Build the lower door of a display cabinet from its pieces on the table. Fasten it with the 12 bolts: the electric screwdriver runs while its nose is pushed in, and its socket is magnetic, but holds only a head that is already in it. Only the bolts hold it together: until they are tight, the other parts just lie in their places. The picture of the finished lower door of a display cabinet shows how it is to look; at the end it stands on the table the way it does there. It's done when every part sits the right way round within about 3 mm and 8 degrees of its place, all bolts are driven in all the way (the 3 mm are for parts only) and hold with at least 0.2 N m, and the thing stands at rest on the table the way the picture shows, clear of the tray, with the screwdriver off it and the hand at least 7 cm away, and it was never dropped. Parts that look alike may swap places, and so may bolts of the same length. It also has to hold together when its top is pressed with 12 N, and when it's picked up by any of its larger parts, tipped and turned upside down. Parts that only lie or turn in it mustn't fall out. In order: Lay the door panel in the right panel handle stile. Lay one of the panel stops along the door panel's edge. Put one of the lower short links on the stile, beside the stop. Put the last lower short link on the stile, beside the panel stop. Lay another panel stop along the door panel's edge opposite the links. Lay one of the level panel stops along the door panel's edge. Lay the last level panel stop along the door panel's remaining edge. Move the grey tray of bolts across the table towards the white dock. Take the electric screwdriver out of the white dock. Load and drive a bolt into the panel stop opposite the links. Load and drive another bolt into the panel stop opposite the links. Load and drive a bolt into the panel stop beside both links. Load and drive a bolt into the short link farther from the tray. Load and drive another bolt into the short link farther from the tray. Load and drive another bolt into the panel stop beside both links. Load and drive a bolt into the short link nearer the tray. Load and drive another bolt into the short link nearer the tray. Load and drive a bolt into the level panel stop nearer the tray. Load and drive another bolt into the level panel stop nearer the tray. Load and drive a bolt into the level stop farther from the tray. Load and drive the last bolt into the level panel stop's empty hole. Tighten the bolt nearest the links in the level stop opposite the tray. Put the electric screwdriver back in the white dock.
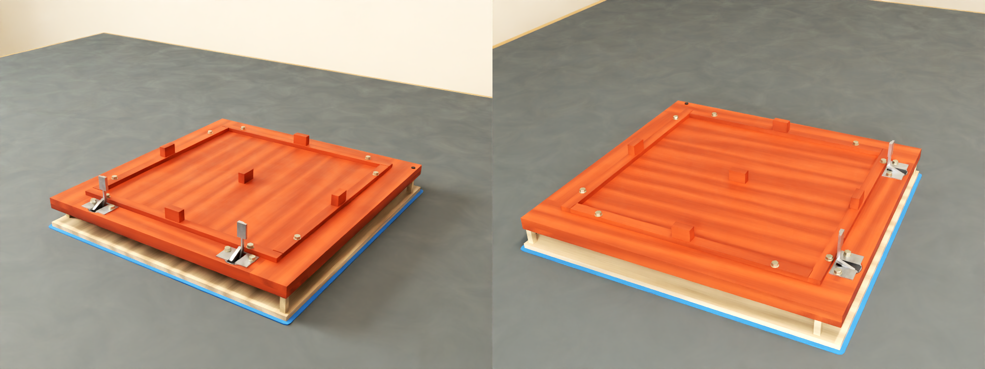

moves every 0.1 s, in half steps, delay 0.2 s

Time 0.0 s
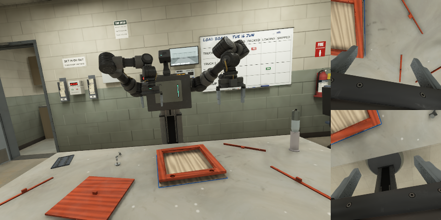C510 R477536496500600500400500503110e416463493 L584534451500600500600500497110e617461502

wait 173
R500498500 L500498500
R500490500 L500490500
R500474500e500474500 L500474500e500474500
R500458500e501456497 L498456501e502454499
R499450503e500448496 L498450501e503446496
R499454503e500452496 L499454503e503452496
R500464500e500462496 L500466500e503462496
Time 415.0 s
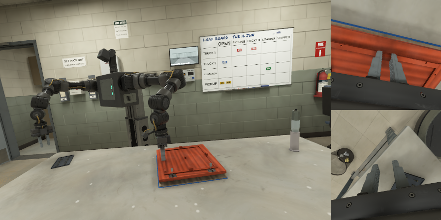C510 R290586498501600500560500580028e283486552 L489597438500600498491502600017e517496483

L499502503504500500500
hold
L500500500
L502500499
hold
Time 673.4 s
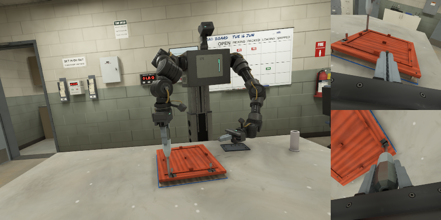C510 R496561404500600500472500404034e500471464 L568584455405507470470500595002e655531514

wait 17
R501504502
R501500502
R500494500
R501482502
R503466501e496484500
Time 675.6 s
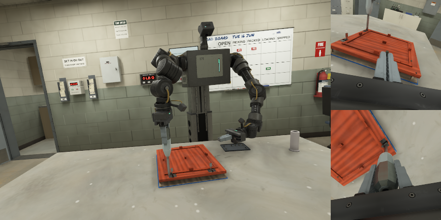C510 R496560404500600500472500404034e500470464 L568584455405507470470500595002e655531514

R504446503
R508442507
R518446514
R533456524
R553466537e460458514
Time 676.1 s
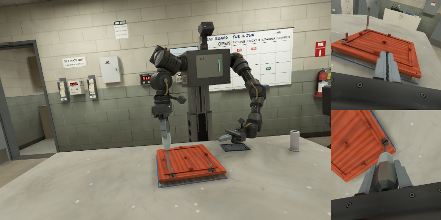C510 R497550405500600500472500404034e496463465 L568584455405507470470500595002e655531514

R571474551 Le501500502
R580480562e469474515
R584482564 Le508500494
R586480561
R586480555e508480498
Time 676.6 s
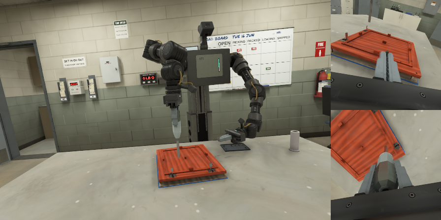C510 R510544414500600499472499404034e488456468 L567584455405507470470500595002e656531514

R585484557e518476496
R585482557e529468495
R583484558
R583484558
R585480557e540484490
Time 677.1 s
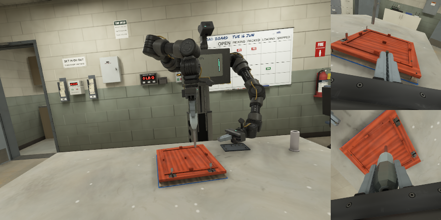C510 R534540431500600499472499404034e491449468 L567584455405507470470500595002e655531514

R583482558e551468491
R584480560e558466492
R582482561
R579482560
R566484551e551488496
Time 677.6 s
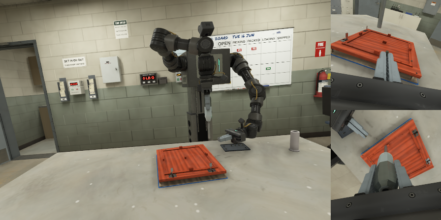C510 R555536446500600499472499404034e504443466 L568584455405507470470500595002e655531514

R548488537
R530492521
R513496509
hold
hold
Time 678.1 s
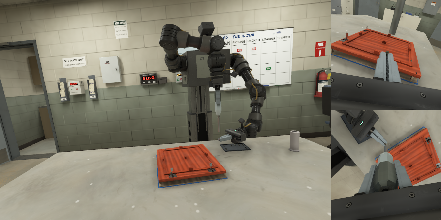C510 R569533455500600499472499404034e512442465 L568584455405507470470500595002e655531514

hold
R501496502
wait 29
R500502500
R500512500
R497524499
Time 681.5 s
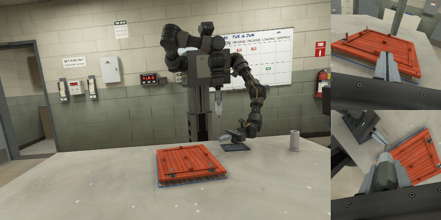C510 R569533455500600500472500404034e513442465 L568584455405507470470500595002e655531514

R497532499
R497532499
R500522500
R500512500 L501498502
R501508502
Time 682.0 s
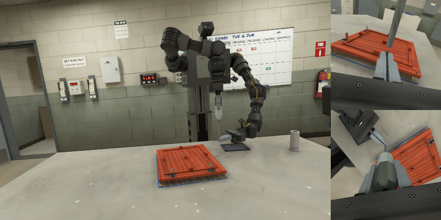C510 R568540455500600500473500404034e513447464 L568584455405507470470500595002e655531514

R501508502
R501508502 L500496500
R498508501
R498508501
hold
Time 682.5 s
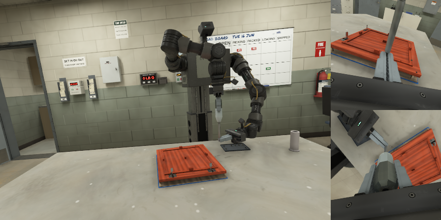C510 R569543455500600500472500404034e513449463 L568585455405508470470500595002e656531514

R501502502
R501498502
R501496502
R501496502
hold
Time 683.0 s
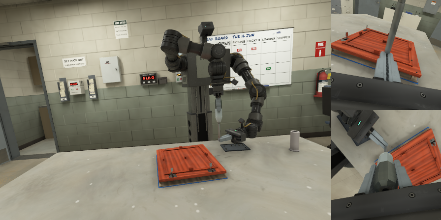C510 R569543455500600500473500404034e513449463 L568584455405508470470500595002e656531513

hold
hold
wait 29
L500500500498500501515
L500500500498500501506
L499498503500500500500
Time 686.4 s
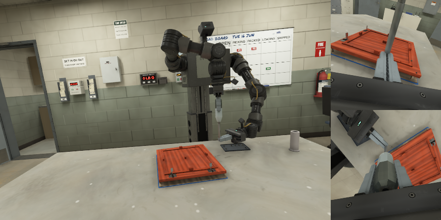C510 R569542455500600499472499404034e513449463 L568584455405507470470500595002e655531514

L501498502500500500496
hold
L501502502500500500497
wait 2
L505500502
R500492500 L511500504
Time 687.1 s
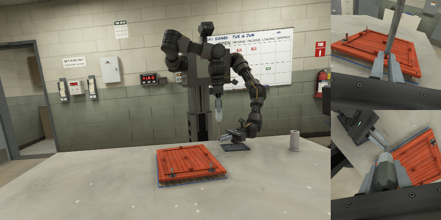C510 R569543455500600500472500404034e513449463 L568584455405507470470500595010e655531514

R496488497 L516500506503500501500
R488484494 L524502509509498500500
R475482485e489478505 L530502512521496499500
R464484471 L529500515539494497503e566470486
R444490456 L526502517557492499500
